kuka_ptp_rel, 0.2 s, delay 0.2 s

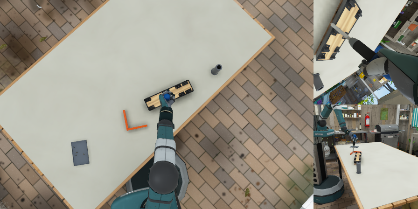R joints 19 36 123 -40 -98, 604 -229 241, 50 -81 -31, 70 59 -40, 0, tips 36 63 103, 20 35 71, 5 36 69. Torso joints 710. Base. Camera 432 -86 1386, 11 -3 -99, -22 -98 1

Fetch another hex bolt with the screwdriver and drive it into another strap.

PTP_REL {A1 2.71, A2 2.99, A3 -4.81, A4 -0.55, A5 2.32}
